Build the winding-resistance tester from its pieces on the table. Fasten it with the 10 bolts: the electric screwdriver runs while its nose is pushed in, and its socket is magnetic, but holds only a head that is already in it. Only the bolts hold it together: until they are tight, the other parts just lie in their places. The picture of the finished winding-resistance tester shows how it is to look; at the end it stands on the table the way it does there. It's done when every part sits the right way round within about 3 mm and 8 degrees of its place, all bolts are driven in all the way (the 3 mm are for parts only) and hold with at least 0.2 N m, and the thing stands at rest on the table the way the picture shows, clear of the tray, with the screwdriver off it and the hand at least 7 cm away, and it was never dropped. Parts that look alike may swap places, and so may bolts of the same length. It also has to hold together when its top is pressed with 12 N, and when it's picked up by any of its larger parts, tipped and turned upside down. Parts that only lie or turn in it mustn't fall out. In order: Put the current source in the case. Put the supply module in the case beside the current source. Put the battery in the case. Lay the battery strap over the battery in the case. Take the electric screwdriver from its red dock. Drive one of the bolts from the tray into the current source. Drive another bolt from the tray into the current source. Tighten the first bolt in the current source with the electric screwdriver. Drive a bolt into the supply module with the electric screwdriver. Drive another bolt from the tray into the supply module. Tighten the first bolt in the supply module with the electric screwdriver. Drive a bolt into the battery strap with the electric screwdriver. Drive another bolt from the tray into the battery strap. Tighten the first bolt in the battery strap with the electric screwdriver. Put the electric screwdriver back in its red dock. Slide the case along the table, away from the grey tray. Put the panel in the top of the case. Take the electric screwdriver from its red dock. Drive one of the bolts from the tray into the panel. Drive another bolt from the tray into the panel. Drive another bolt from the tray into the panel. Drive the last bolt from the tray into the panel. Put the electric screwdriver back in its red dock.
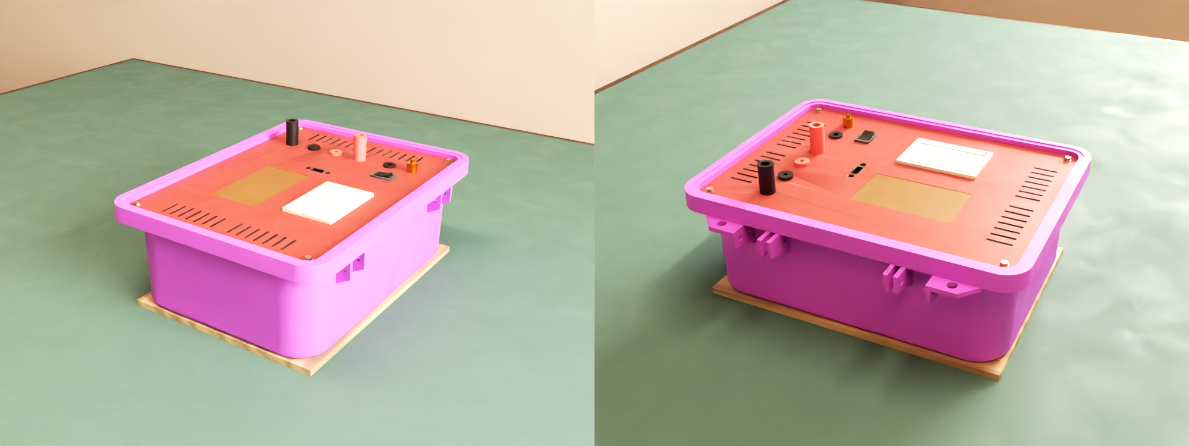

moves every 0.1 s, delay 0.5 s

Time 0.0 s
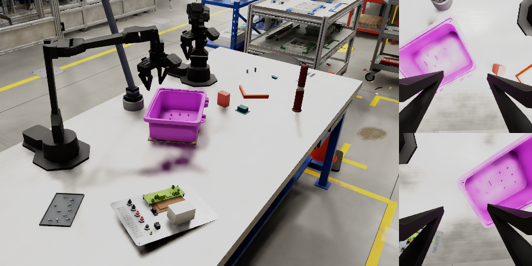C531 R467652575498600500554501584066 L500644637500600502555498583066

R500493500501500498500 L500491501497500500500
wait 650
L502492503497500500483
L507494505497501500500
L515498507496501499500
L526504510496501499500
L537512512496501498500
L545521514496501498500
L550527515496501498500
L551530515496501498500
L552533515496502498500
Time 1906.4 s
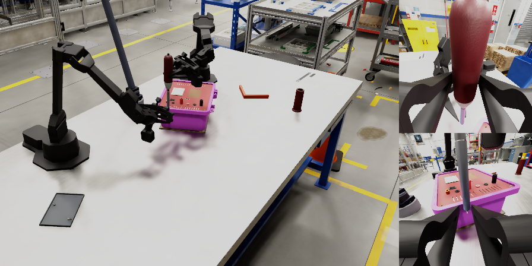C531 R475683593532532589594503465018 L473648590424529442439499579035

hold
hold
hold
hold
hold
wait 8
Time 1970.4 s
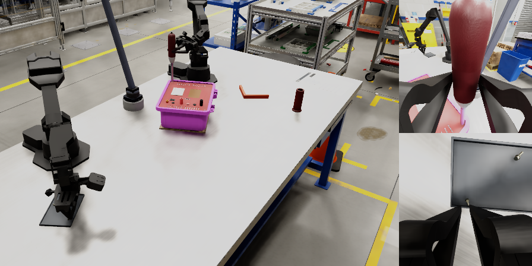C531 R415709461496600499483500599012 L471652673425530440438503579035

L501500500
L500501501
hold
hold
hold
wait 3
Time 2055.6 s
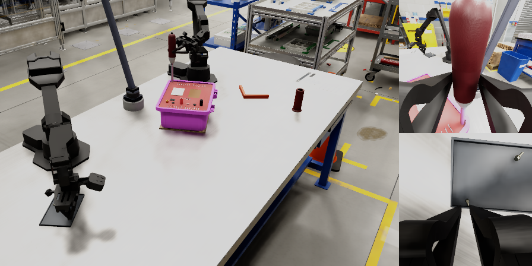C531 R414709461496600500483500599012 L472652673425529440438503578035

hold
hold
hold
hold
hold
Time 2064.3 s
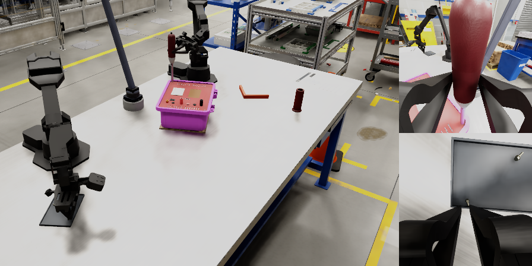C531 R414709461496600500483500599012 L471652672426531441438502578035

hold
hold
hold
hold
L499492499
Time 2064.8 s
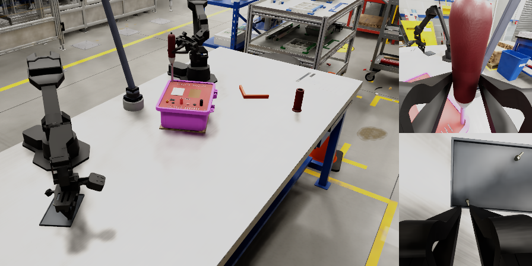C531 R414709461496600500483500599012 L471652672426531441438502578035

L498494501
hold
L498495502
hold
hold
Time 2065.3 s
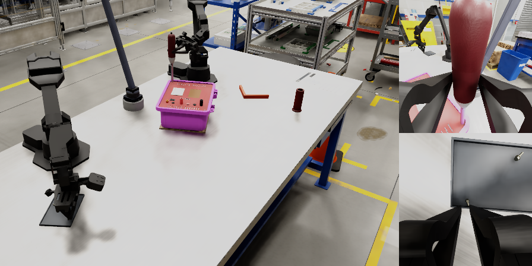C531 R414709461496600500483500599012 L471652672426531441438502578035

hold
hold
hold
hold
L498495501
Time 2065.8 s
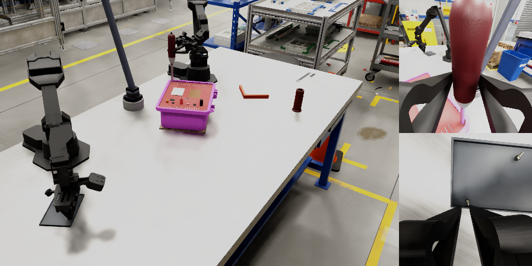C531 R414709461496600500483500599012 L471652672426531440438502578035

L499495499
L501495498
L501496497
hold
hold
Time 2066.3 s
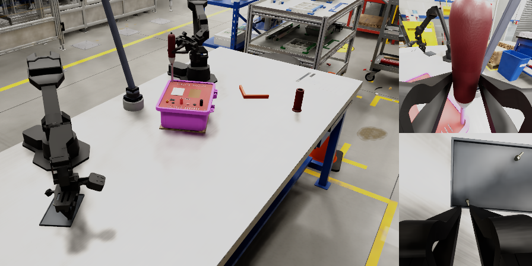C531 R414709461496600500483500599012 L471652672426531440438502578035

hold
hold
hold
hold
hold
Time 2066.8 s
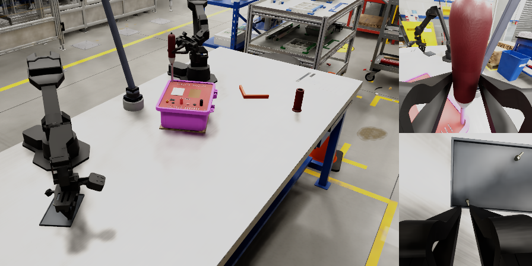C531 R414709461496600500483500599012 L471652672426531440438502578035

L500495498
L500496500
L499497501
hold
hold
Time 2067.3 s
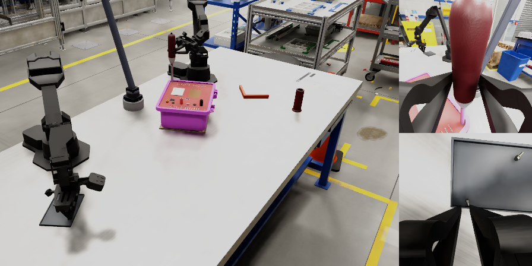C531 R414709461496600500483500599012 L471652672426531440438502578035

hold
L499498500
hold
hold
hold
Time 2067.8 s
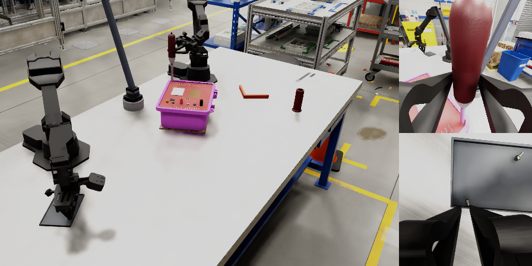C531 R414709461496600500483500599012 L471652672426530440438502578035

hold
hold
L501499501
hold
L502499501
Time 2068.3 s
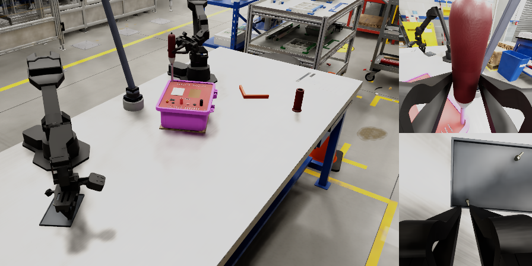C531 R414709461496600500483500599012 L471652672426530440438502578035

hold
hold
hold
hold
hold
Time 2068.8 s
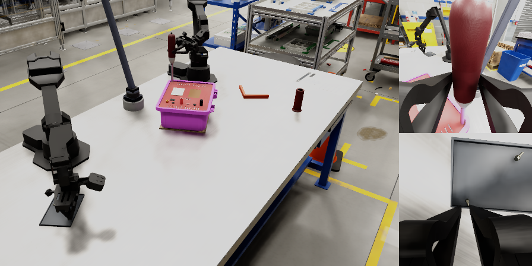C531 R414709461496600500483500599012 L471652672426530440438503578035

hold
hold
hold
L502499501
hold
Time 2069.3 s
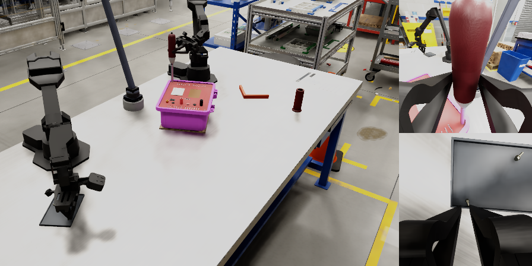C531 R414709461496600500483500599012 L471652672425530440438503579035

hold
hold
hold
hold
hold
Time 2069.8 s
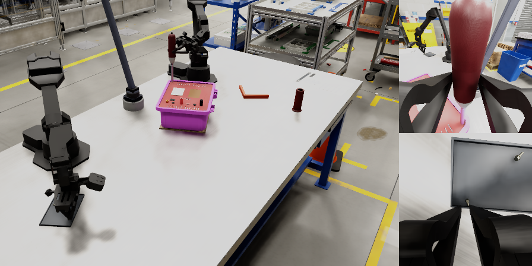C531 R414709461496600500483500599012 L472652672425530440438503579035

hold
hold
hold
L501498499
L500497497
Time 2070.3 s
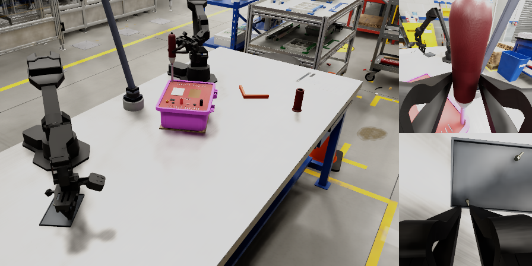C531 R414709461496600500483500599012 L472652673425530440438503579035

L499496496
hold
hold
hold
hold
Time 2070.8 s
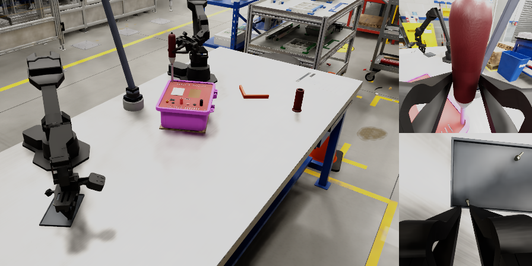C531 R414709461496600500483500599012 L472652673425530440438503579035

hold
hold
hold
L499495498
L501496498
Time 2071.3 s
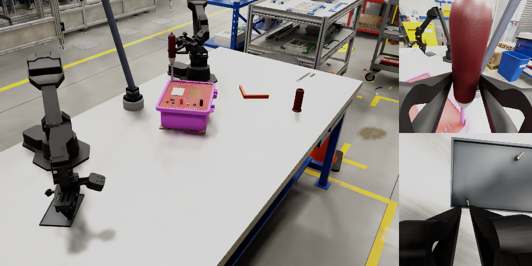C531 R414709461496600500483500599012 L472652672426530440438502578035

hold
hold
hold
hold
hold
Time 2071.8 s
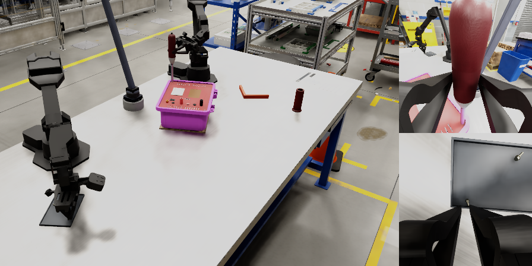C531 R414709461496600500483500599012 L472652672426530440438502578035

hold
hold
hold
hold
hold
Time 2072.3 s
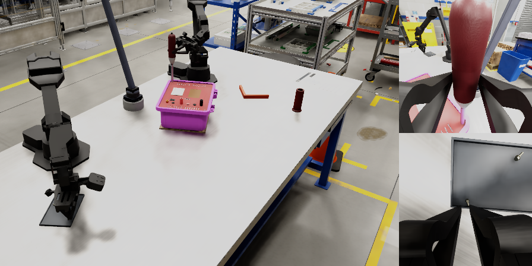C531 R414709461496600500483500599012 L472652672426530440438502578035

L502495498
hold
hold
hold
hold
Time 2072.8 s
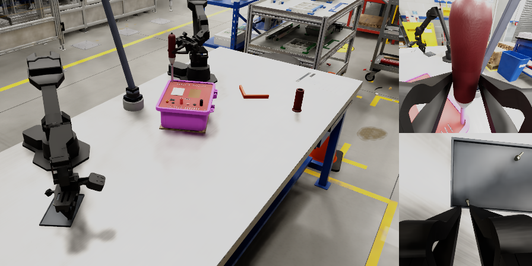C531 R414709461496600500483500599012 L472652672426530440438502578035

hold
hold
hold
hold
hold
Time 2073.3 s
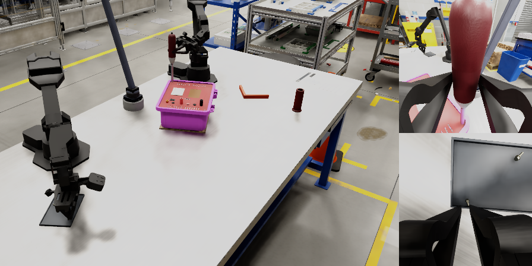C531 R414709461496600500483500599012 L472652672426530440438502578035

hold
L501497499
L501498501
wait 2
L501499501
hold
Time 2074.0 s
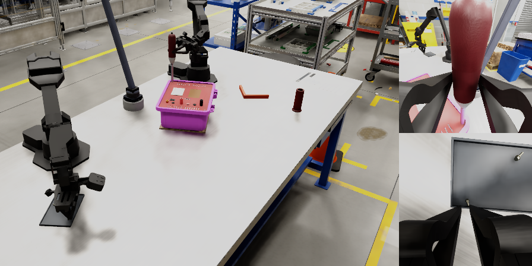C531 R414709461496600500483500599012 L472652672426530440438502578035

hold
hold
hold
hold
L501498500
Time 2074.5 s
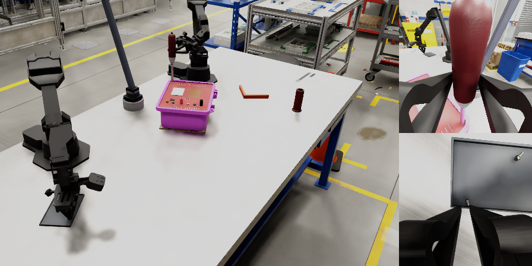C531 R414709461496600500483500599012 L472652672426530440438502578035

L500497498
L499495496
hold
hold
hold
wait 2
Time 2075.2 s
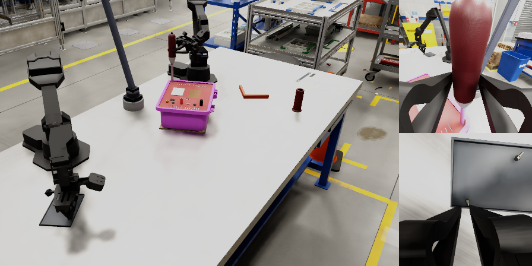C531 R414709461496600500483500599012 L472652672426530440438503578035

hold
hold
hold
hold
hold
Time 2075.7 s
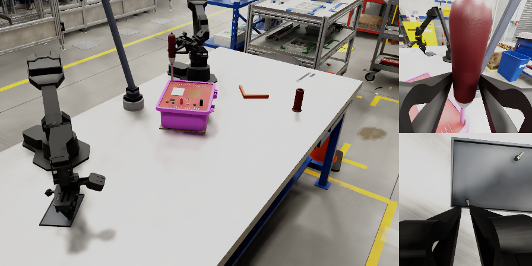C531 R414709461496600500483500599012 L472652672426530440438502578035

hold
hold
hold
hold
hold
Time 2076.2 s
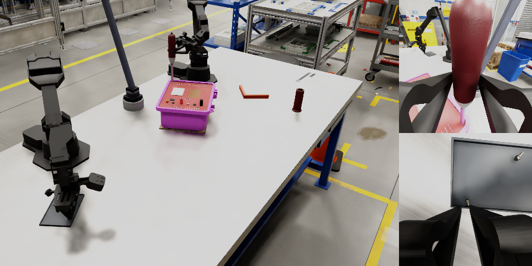C531 R414709461496600500483500599012 L472652672426530440438502578035

hold
hold
hold
hold
hold
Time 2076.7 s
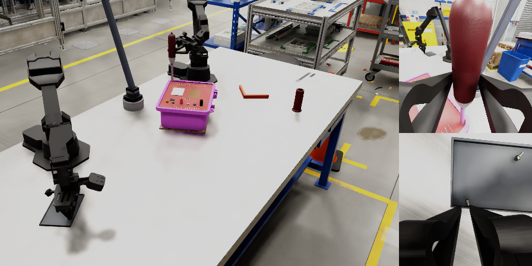C531 R414709461496600500483500599012 L472652672426530440438502578035

hold
hold
hold
hold
hold
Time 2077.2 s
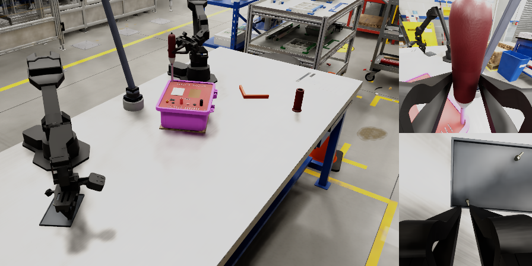C531 R414709461496600500483500599012 L472652672426530440438502578035

hold
hold
hold
hold
hold
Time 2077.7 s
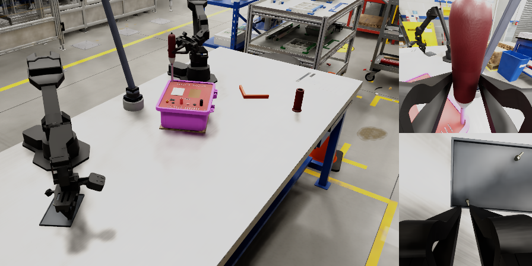C531 R414709461496600500483500599012 L472652672426530440438502578035

hold
hold
hold
hold
hold
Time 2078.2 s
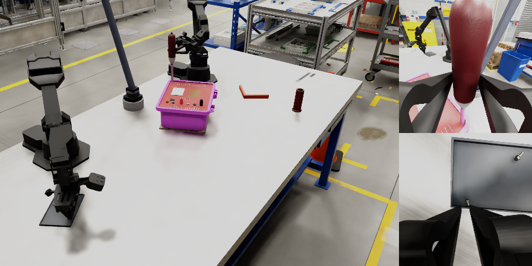C531 R414709461496600500483500599012 L472652672426530440438502578035

hold
hold
hold
hold
hold
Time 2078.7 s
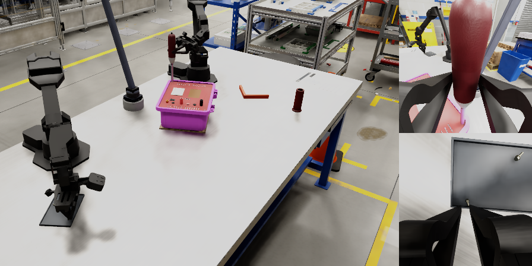C531 R414709461496600500483500599012 L472652672426530440438502578035

hold
hold
hold
hold
hold
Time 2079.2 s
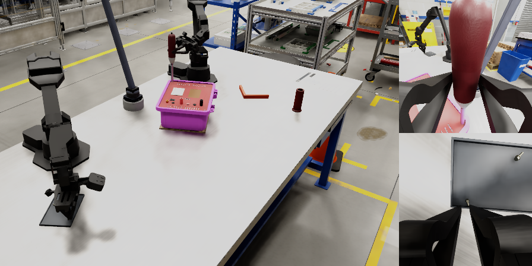C531 R414709461496600500483500599012 L471652672426530440438502578035

hold
hold
hold
hold
hold
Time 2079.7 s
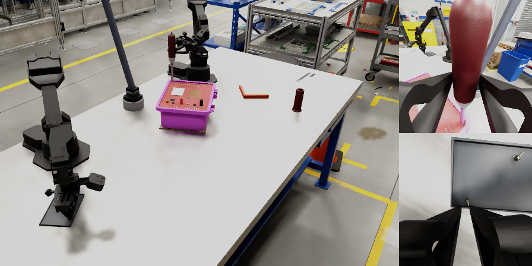C531 R414709461496600500483500599012 L471652672426530440438502578035

hold
hold
hold
hold
hold
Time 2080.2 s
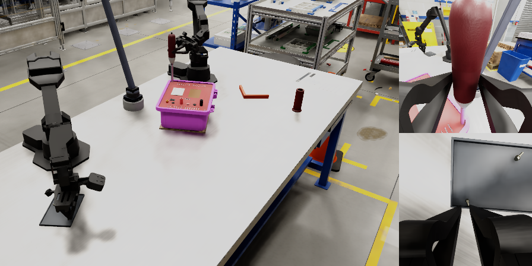C531 R414709461496600500483500599012 L471652672426530440438502578035

hold
hold
hold
hold
hold
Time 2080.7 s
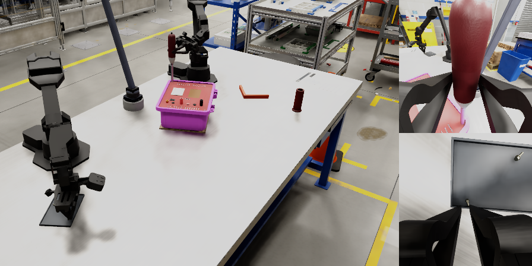C531 R414709461496600500483500599012 L471652672426530440438502578035

hold
hold
hold
hold
hold
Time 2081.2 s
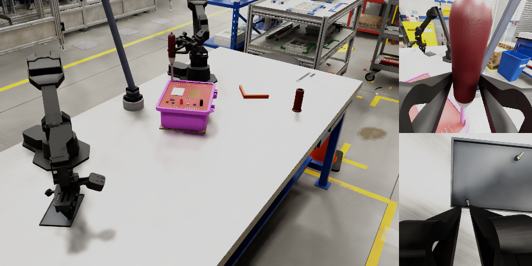C531 R414709461496600500483500599012 L471652672426530440438502578035

hold
hold
hold
hold
hold
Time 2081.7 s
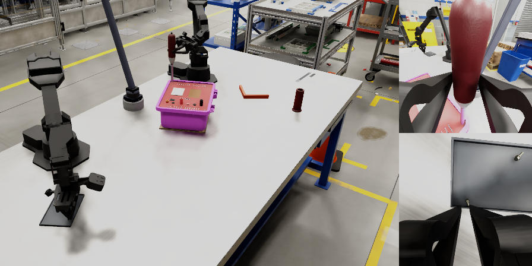C531 R414709461496600500483500599012 L471652672426530440438502578035

hold
hold
hold
hold
hold
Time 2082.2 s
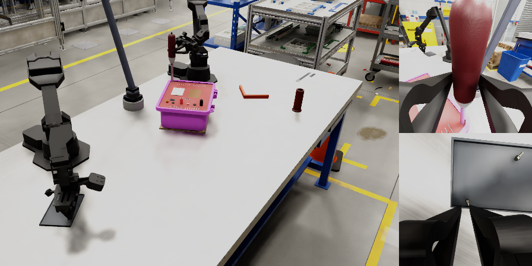C531 R414709461496600500483500599012 L471652672426530440438502578035

L499494499
L499493500
L499493501
hold
hold
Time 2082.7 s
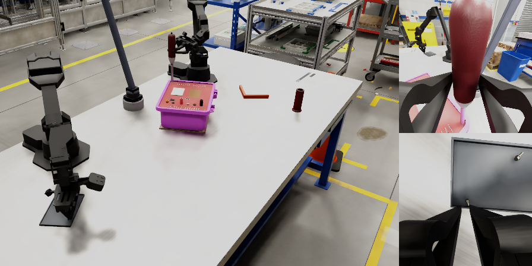C531 R414709461496600500483500599012 L471652672426530440438502578035

hold
hold
hold
hold
hold
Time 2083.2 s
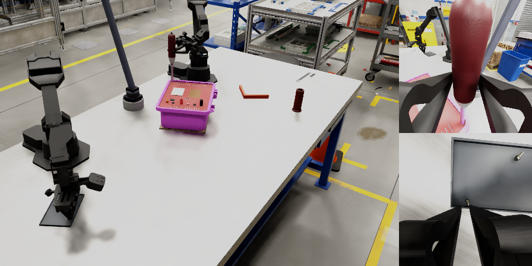C531 R414709461496600500483500599012 L471652672426530440438502578035

L499494501
L499495501
L498496502
hold
hold
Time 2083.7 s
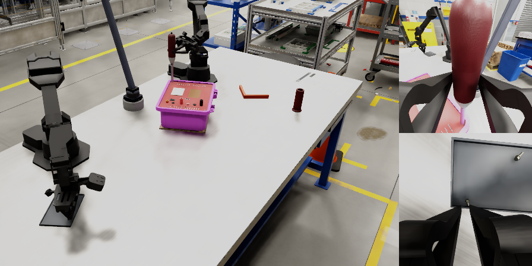C531 R414709461496600500483500599012 L471652672426530440438502578035

hold
hold
hold
hold
hold
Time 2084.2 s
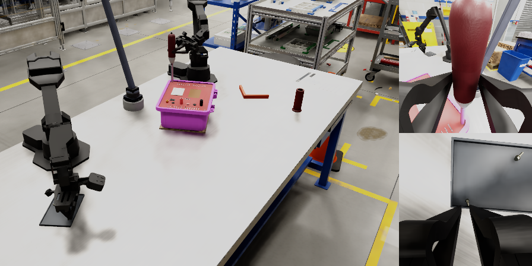C531 R414709461496600500483500599012 L471652672426530440438503578035

hold
hold
L498497502
L498498502
hold
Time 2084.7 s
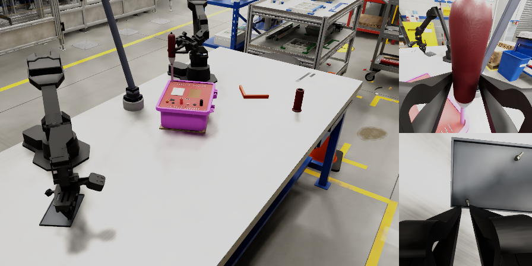C531 R414709461496600500483500599012 L471652672426530440438503578035

hold
hold
hold
hold
hold
